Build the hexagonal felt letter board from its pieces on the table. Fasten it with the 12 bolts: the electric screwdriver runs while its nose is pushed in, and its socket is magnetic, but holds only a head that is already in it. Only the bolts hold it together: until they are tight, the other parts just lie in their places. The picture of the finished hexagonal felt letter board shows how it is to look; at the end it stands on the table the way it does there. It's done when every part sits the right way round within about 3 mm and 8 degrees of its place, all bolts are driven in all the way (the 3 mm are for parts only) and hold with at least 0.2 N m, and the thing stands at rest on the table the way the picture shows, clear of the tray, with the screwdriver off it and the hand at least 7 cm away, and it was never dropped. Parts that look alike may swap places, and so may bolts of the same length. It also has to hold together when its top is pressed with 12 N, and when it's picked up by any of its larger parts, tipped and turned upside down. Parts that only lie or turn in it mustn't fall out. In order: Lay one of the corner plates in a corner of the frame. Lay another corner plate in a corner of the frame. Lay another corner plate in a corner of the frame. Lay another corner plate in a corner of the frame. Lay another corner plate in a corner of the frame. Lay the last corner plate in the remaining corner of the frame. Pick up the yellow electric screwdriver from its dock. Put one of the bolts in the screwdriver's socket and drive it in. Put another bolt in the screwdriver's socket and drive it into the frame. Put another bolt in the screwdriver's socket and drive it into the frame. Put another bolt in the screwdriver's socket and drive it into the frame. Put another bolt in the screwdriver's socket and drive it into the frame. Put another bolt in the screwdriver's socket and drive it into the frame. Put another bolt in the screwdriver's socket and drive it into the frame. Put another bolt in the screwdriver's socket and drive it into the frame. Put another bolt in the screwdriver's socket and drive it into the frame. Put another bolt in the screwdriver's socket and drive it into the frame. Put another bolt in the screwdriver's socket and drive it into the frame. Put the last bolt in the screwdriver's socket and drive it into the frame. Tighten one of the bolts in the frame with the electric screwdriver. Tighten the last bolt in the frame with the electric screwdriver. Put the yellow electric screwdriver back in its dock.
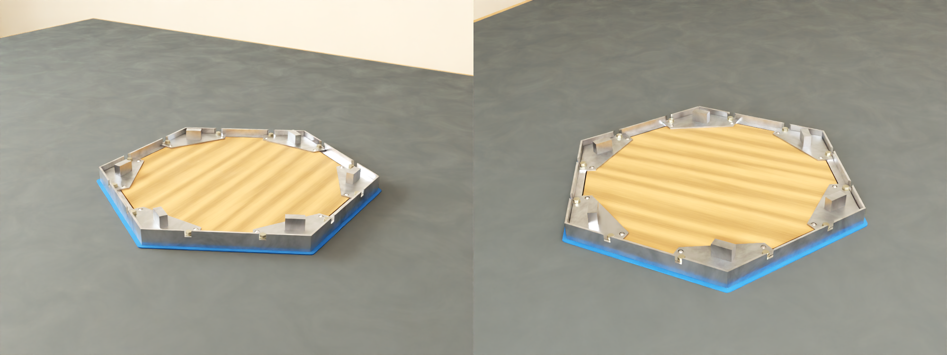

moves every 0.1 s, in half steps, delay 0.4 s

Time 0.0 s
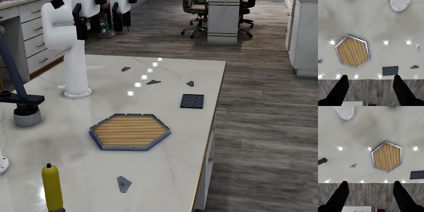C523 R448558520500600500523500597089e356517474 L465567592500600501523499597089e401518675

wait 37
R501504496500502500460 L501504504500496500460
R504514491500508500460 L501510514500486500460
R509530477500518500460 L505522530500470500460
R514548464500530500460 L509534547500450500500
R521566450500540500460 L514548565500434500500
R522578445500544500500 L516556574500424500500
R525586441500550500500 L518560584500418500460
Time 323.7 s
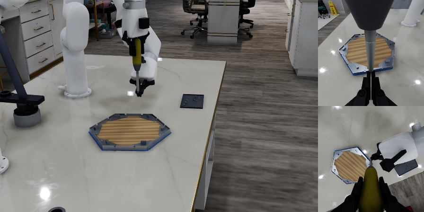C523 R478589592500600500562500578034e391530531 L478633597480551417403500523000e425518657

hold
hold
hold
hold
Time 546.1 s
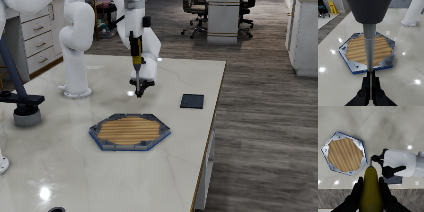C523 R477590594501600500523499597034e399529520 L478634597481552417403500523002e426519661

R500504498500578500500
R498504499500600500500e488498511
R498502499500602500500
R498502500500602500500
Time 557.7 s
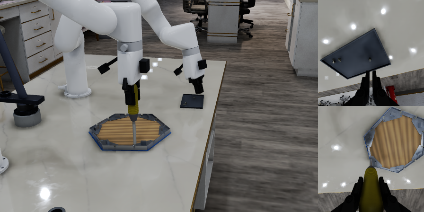C523 R478608520501600501529499596034e379516496 L542644629522596484560500580006e444528649

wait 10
L500502500
R498500500 L498508500
R496502501 L494514501
R496502501 L490522502
R498500500 L491524504500502500500
R500502500 L493520504
L499512502
R502502500 L500510498
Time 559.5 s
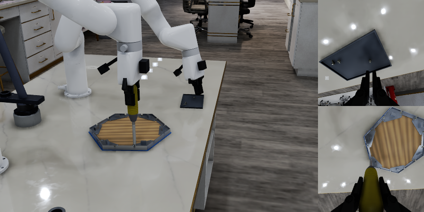C523 R478609520501600500529499596034e379516496 L541646630522596484560500580006e445528649

L500512500
R500502500
hold
hold
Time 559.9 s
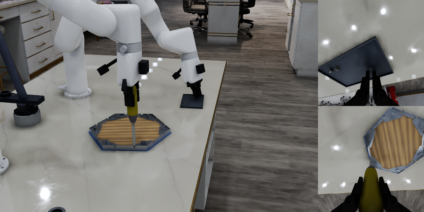C523 R478610520501600501529499596034e379516496 L540649630522596484561500580006e446529649

hold
hold
hold
hold
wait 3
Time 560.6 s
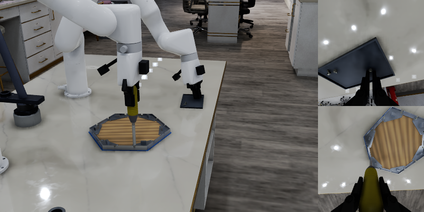C523 R478610520501600501529499596034e379516496 L540650630522596484561500580006e447530649

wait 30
R500500502 L500502500500500500495
R499496502
R499494502
hold
R502496501
R502498501
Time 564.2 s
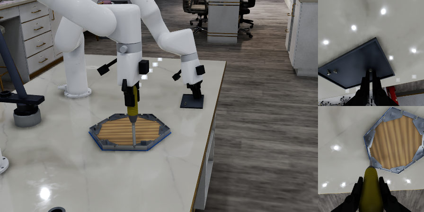C523 R478610520501600500529499596034e379516496 L540650630522596484561500580005e447530649

hold
R500500502
hold
R500500500
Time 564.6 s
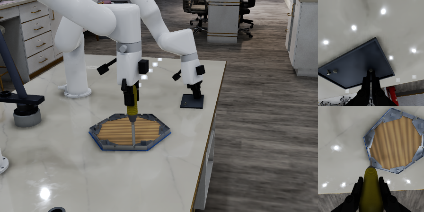C523 R477609520501600500529499596034e379516496 L540650630522596484561500580002e447530649

hold
hold
hold
hold
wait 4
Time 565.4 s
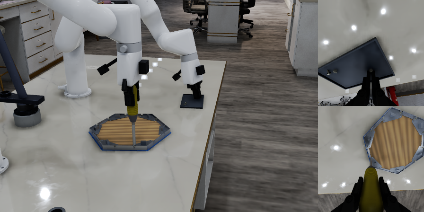C523 R478610521501600501529499596034e379516496 L540650630522596484561500580002e447530649

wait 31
R500498500 L500494498
R500494498 L500482498
L502454500500502498500
L499428502500506498500
R500498500 L487428499501528498500
R500502500 L471446493501556496500
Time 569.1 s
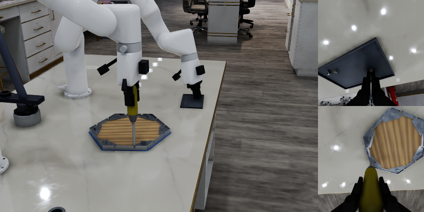C523 R477610521501600501529499596034e379516496 L540650630521596484561500580002e446529649

L462468489501574494500
R500502500 L462484489500582490500
L460500487497584486500
R500502498 L464502488494582483500
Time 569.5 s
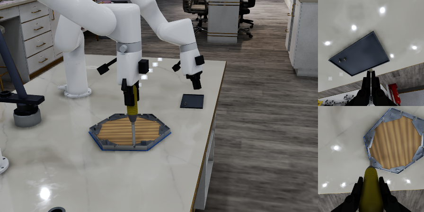C523 R477609520501600501529499596034e379516496 L538637630521596481572498570002e437523651

L462502489493582481500e489496523
L460502489493580479500
L458502490492582475500
R500502500 L460500489491580473500
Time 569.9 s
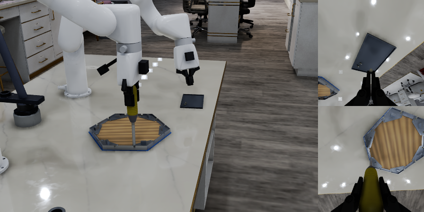C523 R477610520501600501529499596034e379516496 L531634627515595471596492525002e434522654

L458502490489580472500
L460500489487578470500
L460500489486578466500
L462500489485576464500
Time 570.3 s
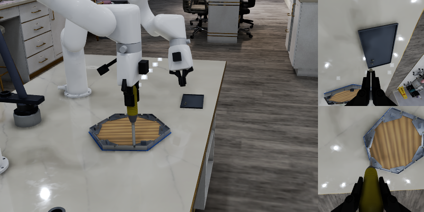C523 R477610520501600501529499596034e379516496 L523634625510591459591476467002e431520658

L461502491485574463500
L461502491482572459500
L463500491479570458500
L460500487479570458500
